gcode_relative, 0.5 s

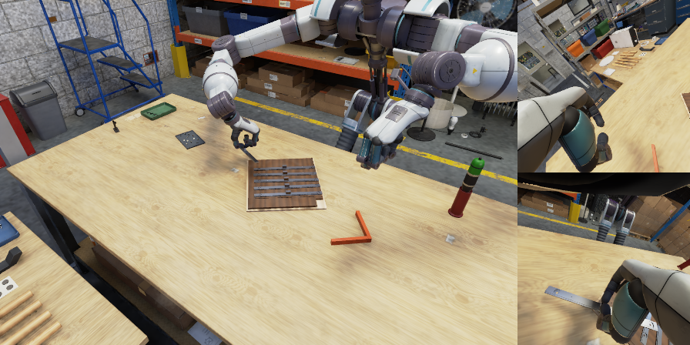R 575 -231 82, 7 -11 -99, -89 45 -11, 0, tips 24 44 134, 28 66 136, 9 56 79. L 692 388 353, 0 0 -100, -98 18 0, 5, tips 24 -40 133, 27 -76 135, 9 -55 93. Base. Camera 1368 659 844, -56 -57 -60, -70 71 -3

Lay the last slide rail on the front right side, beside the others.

T1 G91 G1 X-30.1 Y39.4 Z-0.1 A-0.2 B-0.3 C21.2 S0.0
T2 G91 G1 X0.0 Y0.0 Z0.0 A0.0 B0.0 C0.0 S5.7
